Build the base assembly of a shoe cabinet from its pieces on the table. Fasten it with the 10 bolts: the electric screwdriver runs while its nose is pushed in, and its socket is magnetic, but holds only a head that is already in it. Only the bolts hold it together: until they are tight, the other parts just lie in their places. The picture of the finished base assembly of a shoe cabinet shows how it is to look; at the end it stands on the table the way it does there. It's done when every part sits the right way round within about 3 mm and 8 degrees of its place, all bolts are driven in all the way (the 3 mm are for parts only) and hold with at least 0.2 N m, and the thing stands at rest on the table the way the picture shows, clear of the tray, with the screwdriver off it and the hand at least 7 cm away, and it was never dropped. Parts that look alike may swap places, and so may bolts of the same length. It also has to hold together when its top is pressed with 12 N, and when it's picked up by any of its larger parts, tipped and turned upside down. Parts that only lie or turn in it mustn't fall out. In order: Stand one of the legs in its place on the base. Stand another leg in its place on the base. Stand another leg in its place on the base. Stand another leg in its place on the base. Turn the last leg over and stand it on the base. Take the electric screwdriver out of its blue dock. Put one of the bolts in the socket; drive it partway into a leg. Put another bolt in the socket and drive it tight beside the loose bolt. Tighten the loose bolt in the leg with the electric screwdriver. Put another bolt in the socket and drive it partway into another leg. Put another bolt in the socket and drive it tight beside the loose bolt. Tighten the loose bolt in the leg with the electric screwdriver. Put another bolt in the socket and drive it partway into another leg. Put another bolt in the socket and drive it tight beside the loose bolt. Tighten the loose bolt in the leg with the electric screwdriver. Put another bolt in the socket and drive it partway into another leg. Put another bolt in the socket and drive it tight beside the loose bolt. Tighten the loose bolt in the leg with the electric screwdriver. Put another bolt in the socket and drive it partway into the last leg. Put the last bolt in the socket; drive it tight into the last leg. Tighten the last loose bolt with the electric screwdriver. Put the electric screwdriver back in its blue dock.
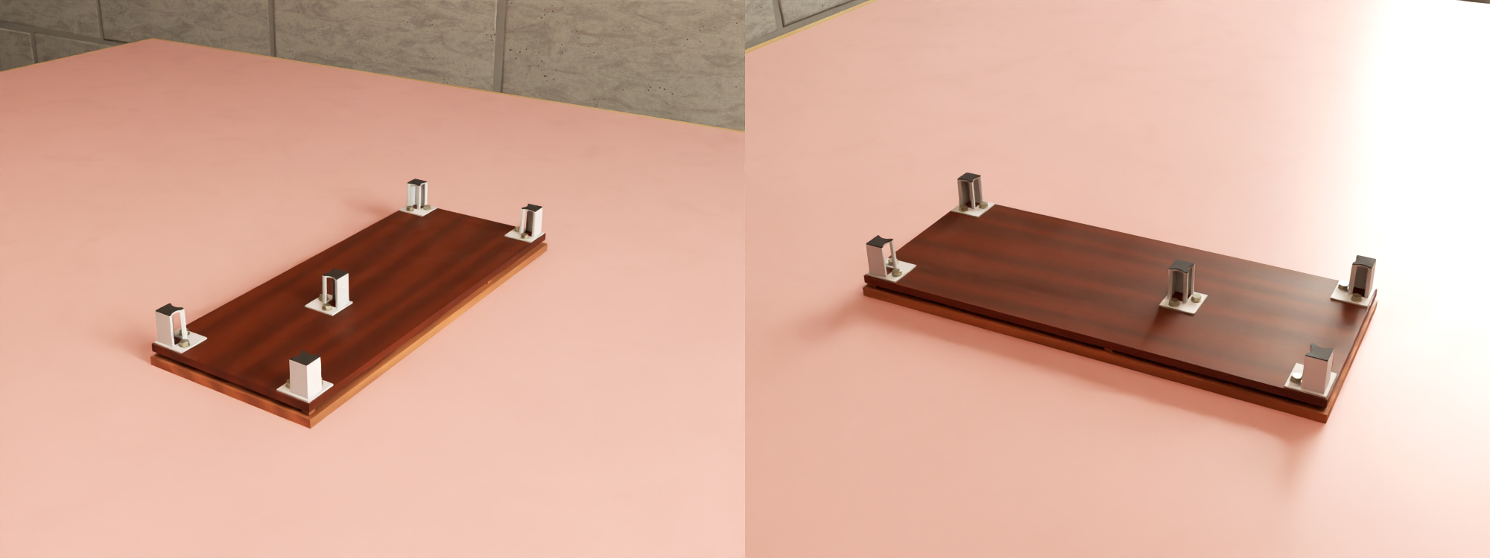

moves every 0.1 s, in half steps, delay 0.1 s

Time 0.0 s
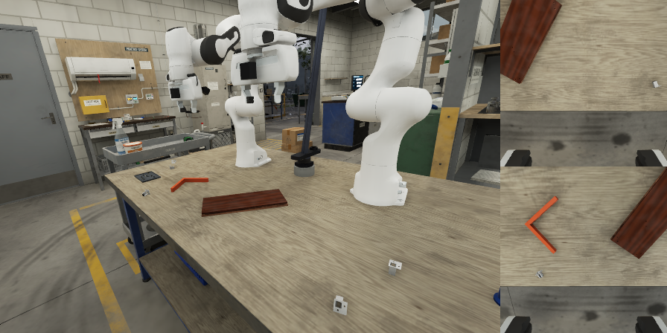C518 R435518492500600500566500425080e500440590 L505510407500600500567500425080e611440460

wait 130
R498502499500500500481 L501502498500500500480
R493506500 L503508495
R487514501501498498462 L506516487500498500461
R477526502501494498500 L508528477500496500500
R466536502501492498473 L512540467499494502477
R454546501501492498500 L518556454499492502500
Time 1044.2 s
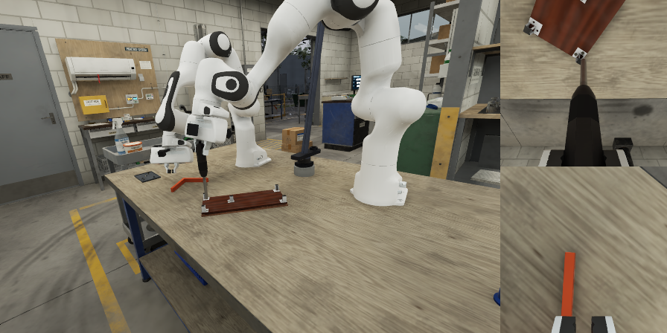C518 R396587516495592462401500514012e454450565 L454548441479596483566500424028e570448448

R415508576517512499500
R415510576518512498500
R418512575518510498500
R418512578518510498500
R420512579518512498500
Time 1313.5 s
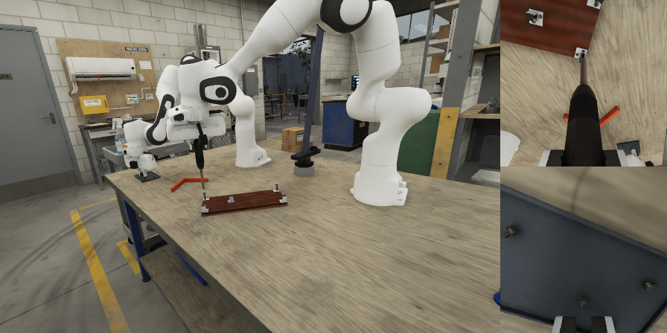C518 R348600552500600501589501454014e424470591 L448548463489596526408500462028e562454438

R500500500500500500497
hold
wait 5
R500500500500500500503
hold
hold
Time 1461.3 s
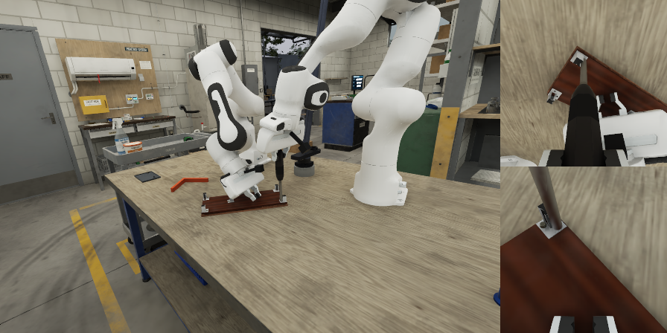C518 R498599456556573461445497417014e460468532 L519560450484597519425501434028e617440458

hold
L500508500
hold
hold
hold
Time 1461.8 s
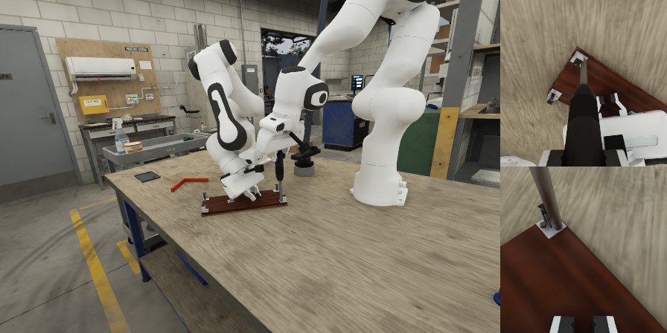C518 R498599456556573461445497417014e460468532 L519560450484597519425501434028e616440458

L502506501
L502508501
hold
hold
hold
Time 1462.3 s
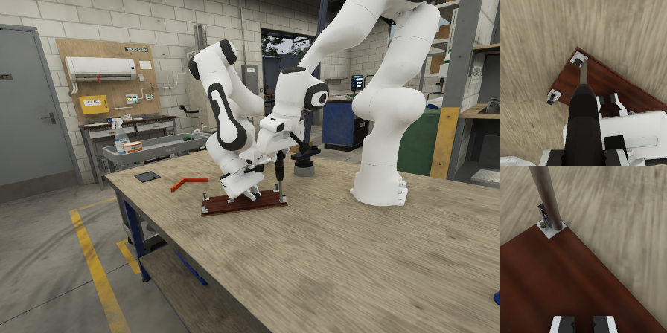C518 R498599456556573461445497417014e460468532 L519560450484597519425501434028e616440458

L500508500
hold
hold
L502508501
hold
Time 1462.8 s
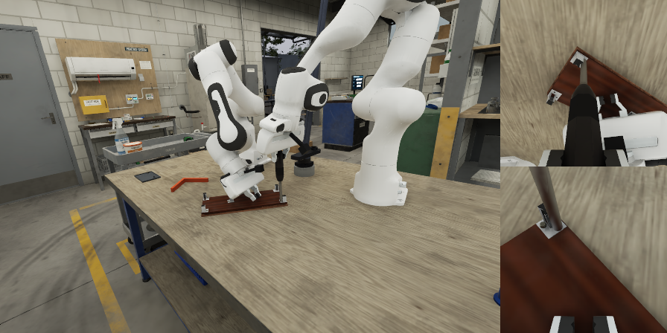C518 R498599456556573461445497417014e460468532 L519560450484597519425501434028e616440458

hold
L500508500
hold
hold
hold
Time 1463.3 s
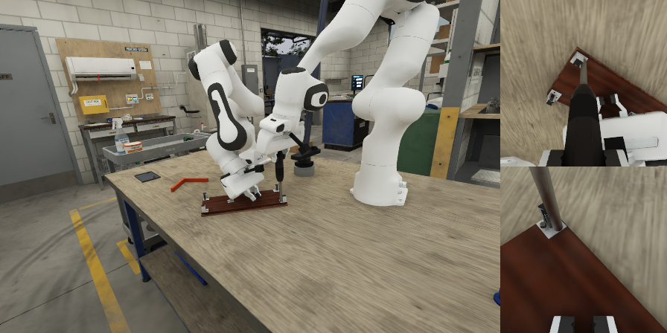C518 R498599456556573461445497417014e460468532 L519561450484597519425501434028e616440458

hold
hold
Le493498470
hold
hold
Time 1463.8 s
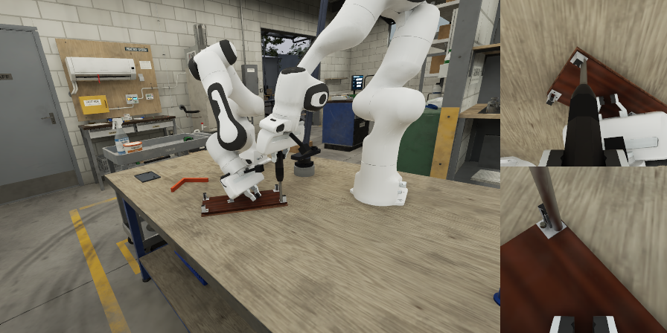C518 R498599456556573461445497417014e460468532 L519561450485597519425501434028e616440456

hold
hold
L502504501
L500498500
L500490500
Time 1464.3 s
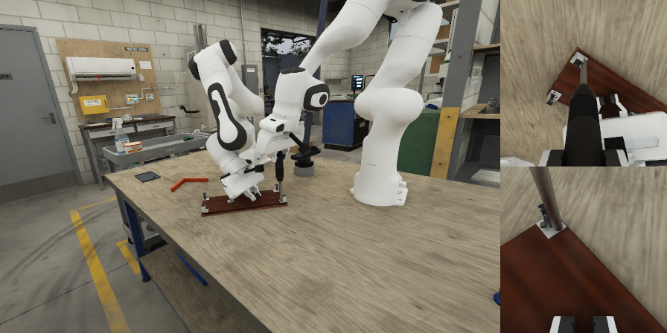C518 R498599456556573461445497417014e460468532 L519560450484597519425501434028e617440455

L502480501
L502470504499500502500
L505464510
L509470515502500501500
L514480519
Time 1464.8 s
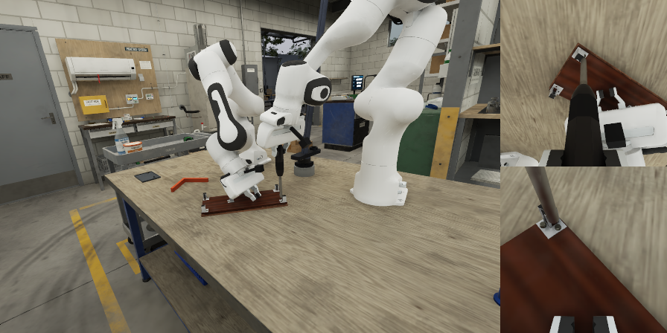C518 R498599456556573461445497417014e460468532 L519554452483597518425499434028e626441456

L511490517
L507496512
hold
hold
hold
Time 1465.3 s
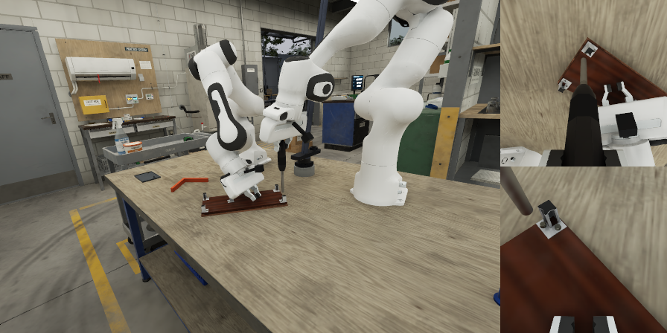C518 R498599456556573461445497417014e460468532 L522552455483597519425500434028e629442457

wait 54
L500502500499500502500
L500516496
L500528493
L502526494
hold
hold
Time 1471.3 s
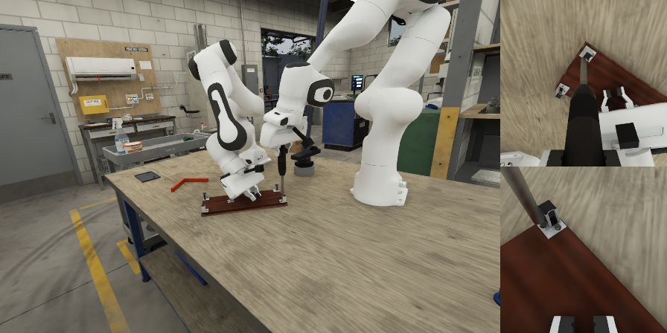C518 R498599456556573461445497417014e460468532 L522557454483597519425500434028e625441456

hold
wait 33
L500502500
L501506498499500502500
L503510499
L503512499
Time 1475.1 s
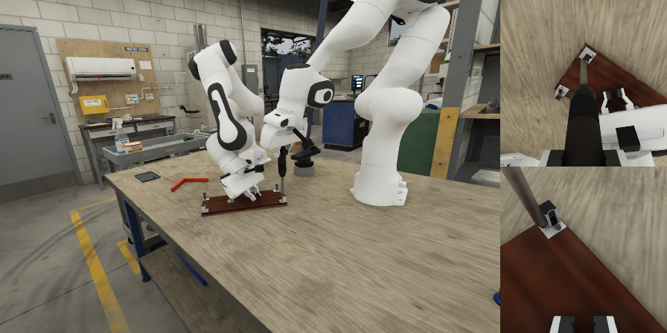C518 R498599456556573461445497417014e460468532 L522558453482597518425499434028e624441455

L500512500
L500512500
hold
hold
hold
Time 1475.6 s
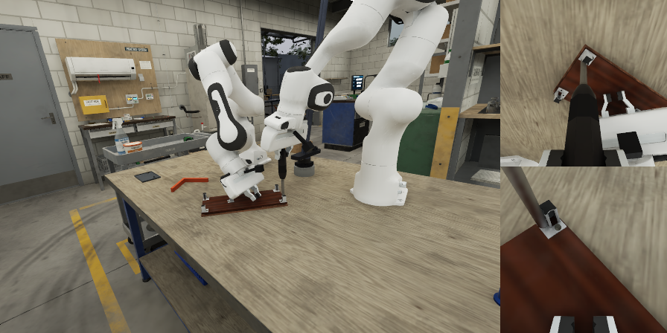C518 R498599456556573461445497417014e460468532 L522560453482597518425499434028e622441455

hold
hold
L501508498
hold
hold
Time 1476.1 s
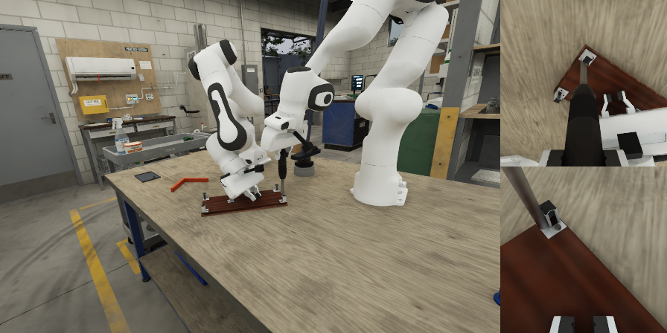C518 R498599456556573461445497417014e460468532 L522560453482597518425499434028e622440455

L502506501
hold
hold
L500508500
hold
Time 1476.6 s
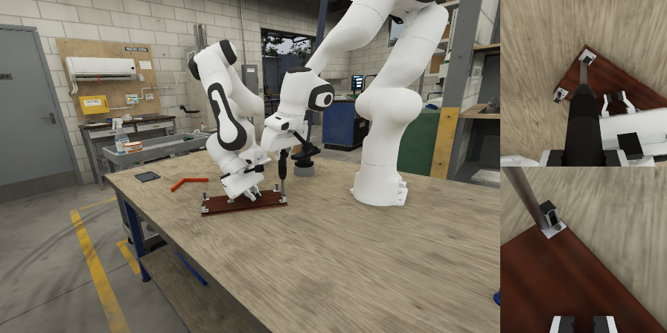C518 R498599456556573461445497417014e460468532 L522560453482597519425499434028e621440455

L503508499
L503508499
hold
hold
L500508500
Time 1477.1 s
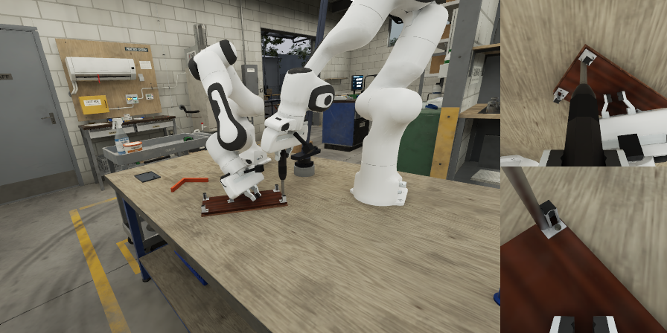C518 R498599456556573461445497417014e460468532 L522561453482597519425499434028e621440454

hold
hold
L503508499
hold
hold
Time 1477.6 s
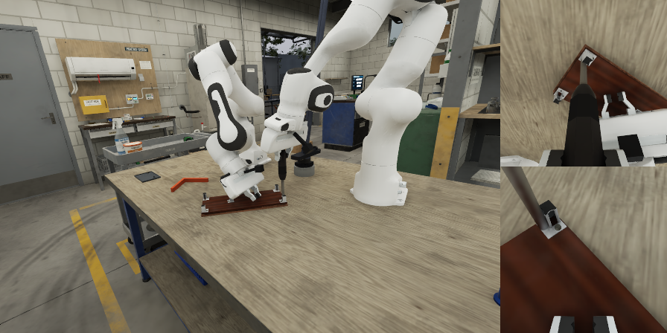C518 R498599456556573461445497417014e460468532 L522561453482597519425499434028e621440454

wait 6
Le491498485
Le491498485
hold
hold
hold
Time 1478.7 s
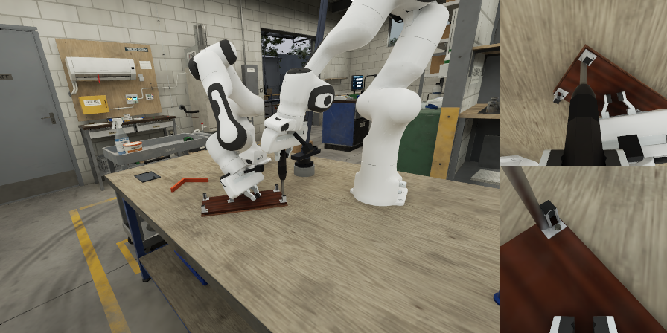C518 R498599456556573461445497417014e460468532 L522561453482597519425499434028e621440453

hold
hold
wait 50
L503506499
L503504499
L502498501
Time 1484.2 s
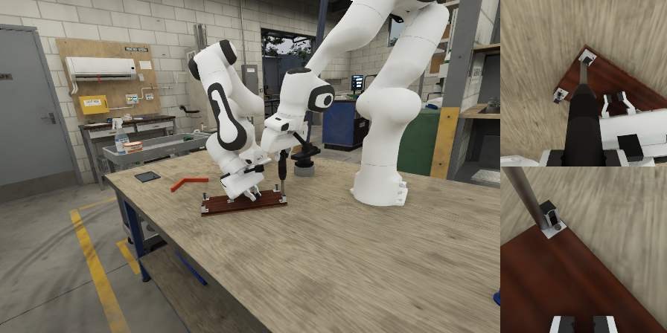C518 R498599456556573461445497417014e460468532 L522560453482596519425499434028e621440453

L502492501
L502482501498500499500
L500468500
R501502503 L499456502
R498494503 L500454504501500498500
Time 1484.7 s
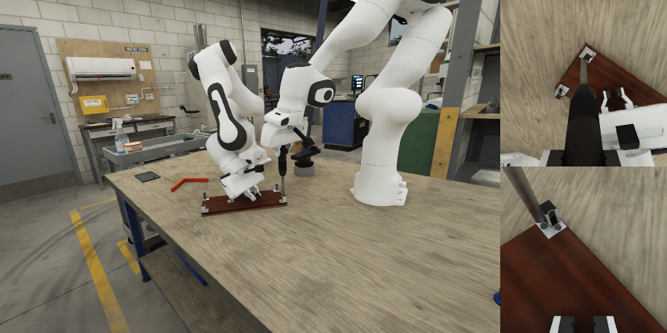C518 R498599456556573461445497417014e460468532 L522556454482597518425499434028e625441454

R492480509502498494500 L501460503
R482466512502494497503 L500470500
R469458518501486498500 L500484500
R454462530503476502500
R437474542503464507496 L500498500
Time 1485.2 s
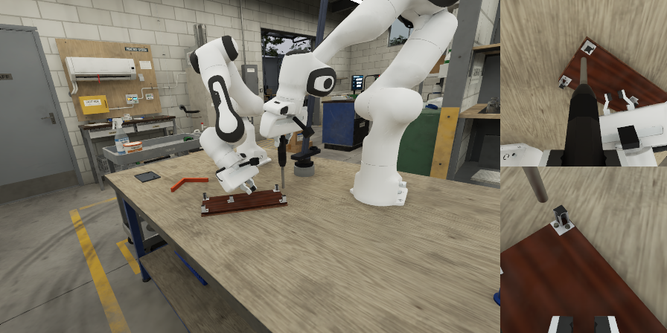C518 R492591460560573468454500411017e462460540 L522548454483597519425500434028e634444456

R426486552503452509494
R417498563504444512500
R414502566503440514500
R410504566502440516500
R408504564502440516500 L500498500
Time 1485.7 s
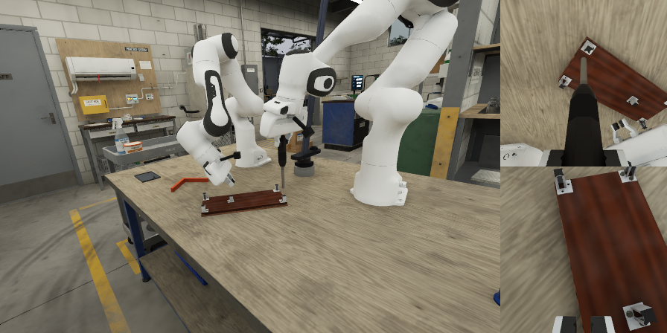C518 R473589474560580497496499400011e461456546 L522548454483597519425500434028e634444456

R410502566499440516500
R412502569497440515500
R412504569496438514500
R412506567494438513500
R411506564491438513500
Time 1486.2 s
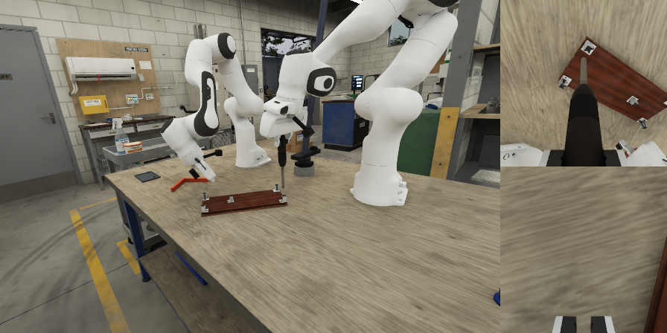C518 R447590493541588525554499416011e459454550 L522548454483597519425500434028e634444456

R411506564490440512500
R411506564491440511500
R410504561489440510500
R411504559487438508500
R410504558486438507500
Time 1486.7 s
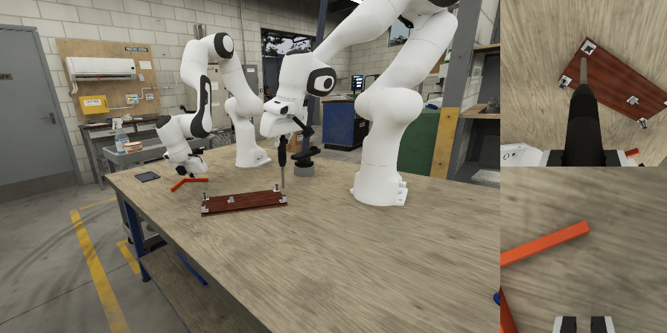C518 R426591508519593532588499452011e458452555 L522548454483597519425500434028e634444456

R410504558486440507500
R409504560485440505500
R409506563484440502500
R409508563484440502500
R409508563484440499500
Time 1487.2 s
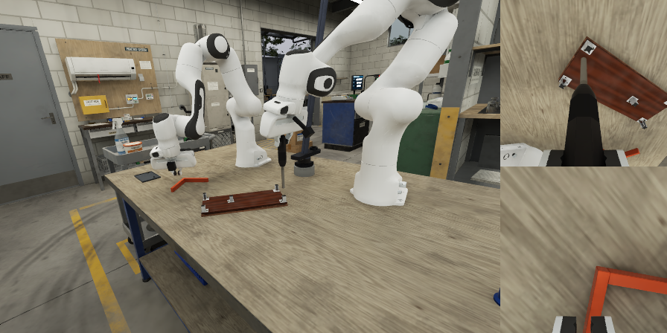C518 R402592524499597524600499506011e454451562 L522548454483597519425500434028e634444456

R411508564485440497500
R413508565486440496500
R415508562484440495500
R415508562485442493500
R414506559488444492500
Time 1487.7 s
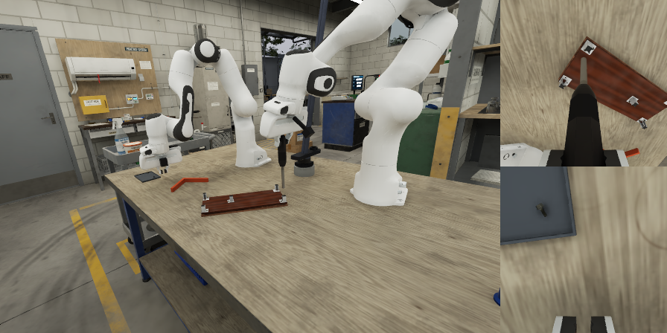C518 R377594542495600508577499563011e441455575 L522548454483597519425500434028e634444456

R427510550490452493500
R440514542493460493500
R456518531494470494500
R468520520495480497500
R483518511498490499500
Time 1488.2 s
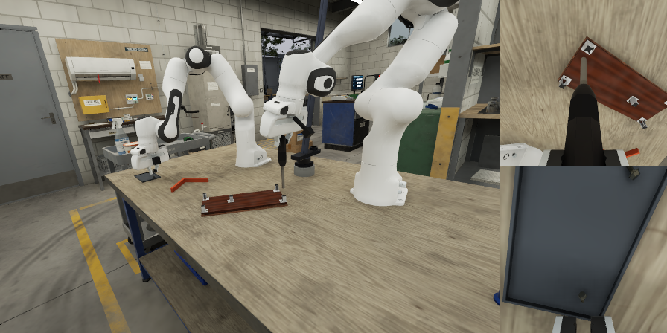C518 R363598552499600501552499585011e432461584 L522548454483597519425500434028e634444456

R493514503
R500508500
hold
hold
hold
hold
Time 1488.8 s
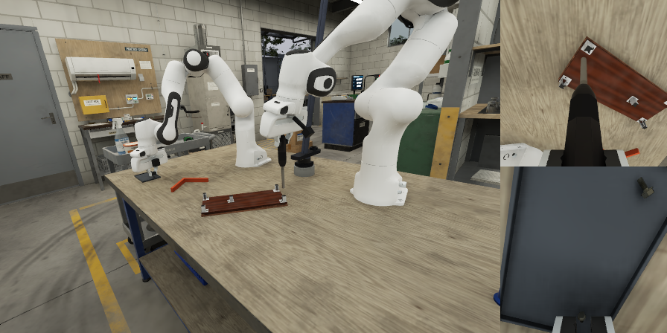C518 R361600553499600501550500586011e429463586 L522548454483597519425500434028e634444456

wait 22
R501502498
R502504497
R502504497
hold
hold
hold
hold
hold
hold
hold
hold
hold
hold
R500502500
R501504498
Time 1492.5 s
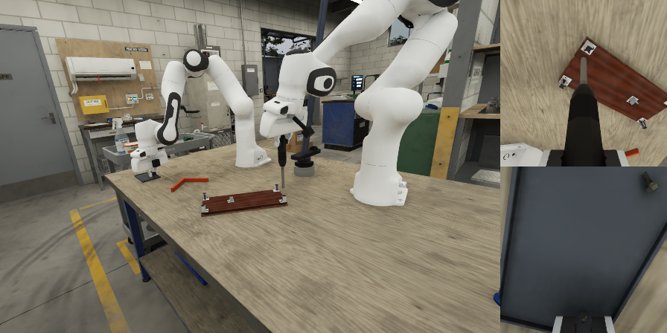C518 R362601552499600501550500586011e429464585 L522548454483597519425500434028e634444456

R501504498498500499500
R500502500
hold
R500502500
hold
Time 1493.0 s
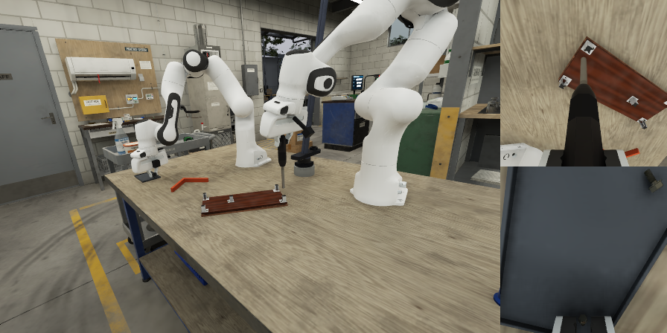C518 R362602552500600500550500586011e429464586 L522548454483597519425500434028e634444456

R500502500
R500502500
R500504500
hold
R499502497
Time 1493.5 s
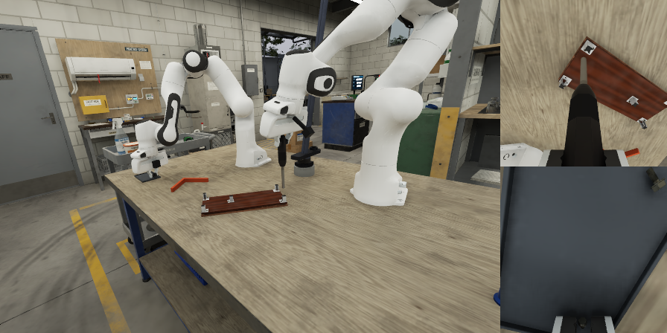C518 R362603552500600500550500586011e428465585 L522548454483597519425500434028e634444456

hold
R500502500
hold
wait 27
R500502500500500500497
R500502500500500500508
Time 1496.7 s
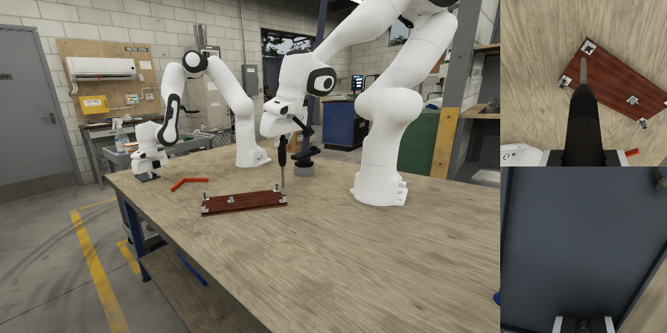C518 R362603552500600500550500586011e428465585 L522548454483597519425500434028e634444456

R500500500
R500498500500500500497
R500500500500500500497
hold
hold
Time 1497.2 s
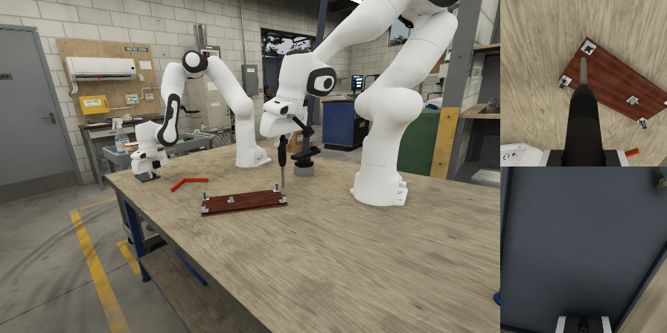C518 R362603552500600500550500586006e428465585 L522548454483597519425500434028e634444456

hold
R500498500
R500494500
R497492501
R491492503
R486496503
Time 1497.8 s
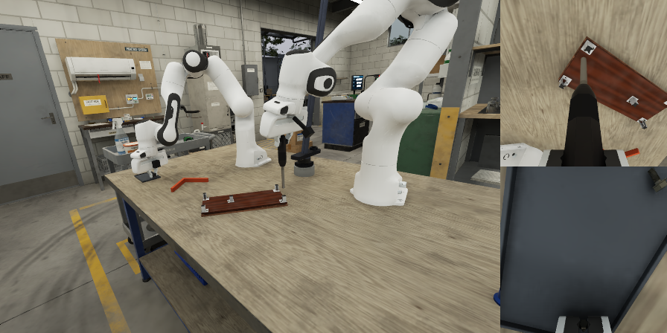C518 R361602552500600500550500586006e428465586 L522548454483597519425500434028e634444456

R483498504
R486502503
hold
R500504500
R501504498
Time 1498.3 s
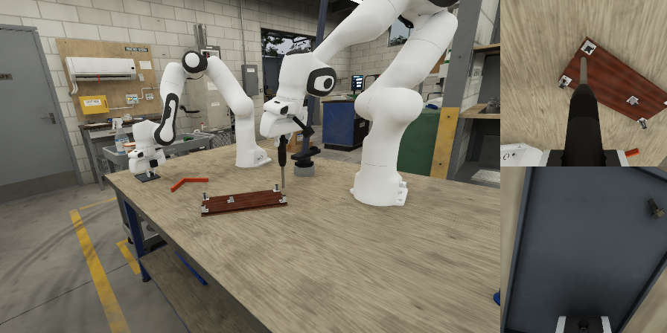C518 R358602553500600500550500586006e427466586 L522548454483597519425500434028e634444456

R500506500
hold
R500502500
hold
hold
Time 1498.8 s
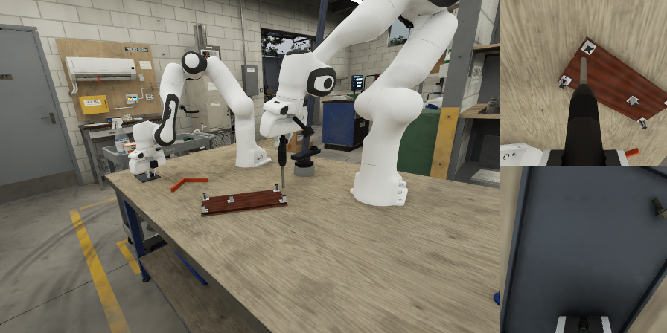C518 R358603553500600500550500586006e427466586 L522548454483597519425500434028e634444456

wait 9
R500500500500500500506
hold
R500500500502500501500
R500498500
R500494500
R503492499
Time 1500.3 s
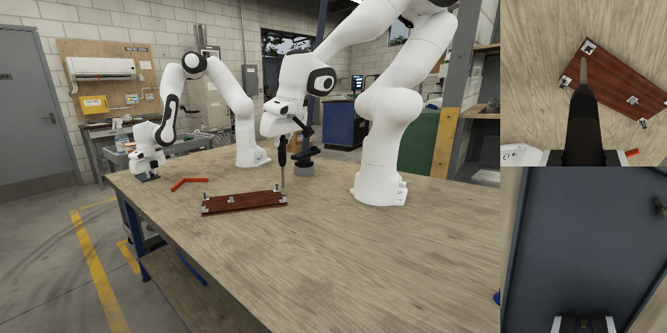C518 R358603553499600501550500587012e427466586 L522548454483597519425500434028e634444456

R507492497
R508492495498500499503
R508492495
R508494495
R509498494500500500497
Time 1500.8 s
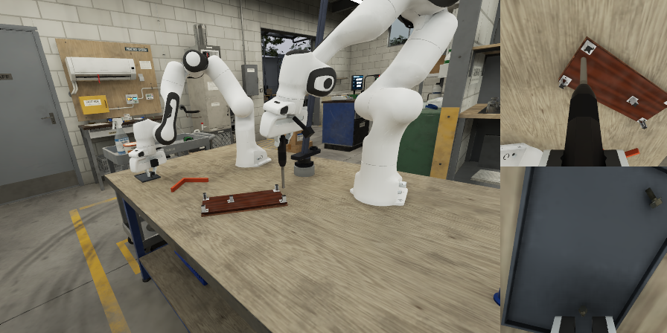C518 R360600552500600500550500586015e429464586 L522548454483597519425500434028e634444456

hold
hold
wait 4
R500500500500500500503
hold
hold
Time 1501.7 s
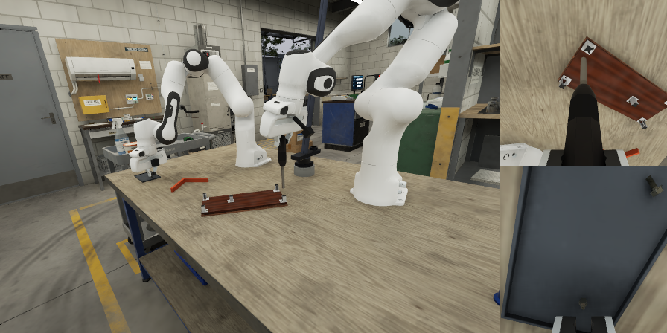C518 R361600552500600500550500586011e429464585 L522548454483597519425500434028e634444456

R500500500500500500497
hold
hold
hold
hold
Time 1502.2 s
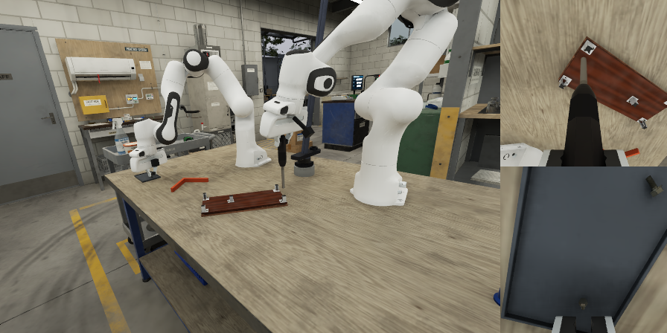C518 R361600552500600500550500586011e429464585 L522548454483597519425500434028e634444456

hold
hold
hold
R500500500500500500503
hold
hold
R500500500500500500497
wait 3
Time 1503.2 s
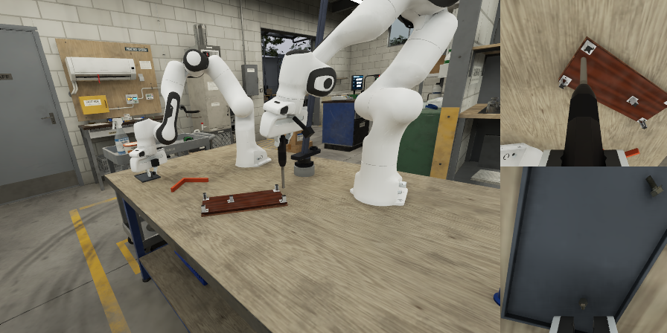C518 R361600552500600500550500586011e429464586 L522548454483597519425500434028e634444456

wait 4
R501504498500498500500
R503512499500494500500
R503518499498492499500
R502514501
R500504500500498500500
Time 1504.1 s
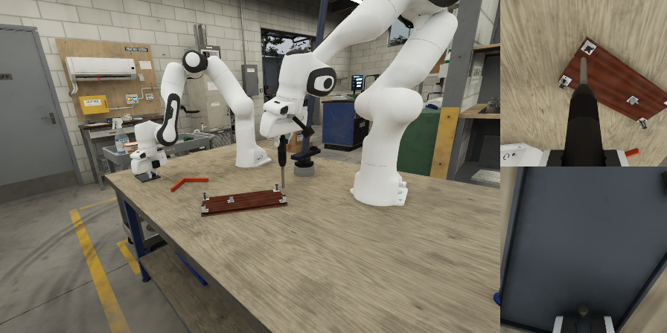C518 R361603552500600500547500588010e428465586 L522548454483597519425500434028e634444456

hold
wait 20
R500500500500500500497
hold
hold
hold
